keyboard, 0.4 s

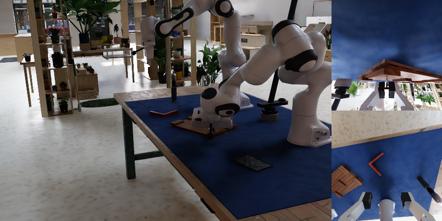R -115 280 2209, 0 100 0, -15 0 99, 50. L 218 562 1691, 13 80 59, -98 1 20, 6. Camera 610, -1 26 97, 100 3 0

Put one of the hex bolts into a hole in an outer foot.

L> f4 w1 x6
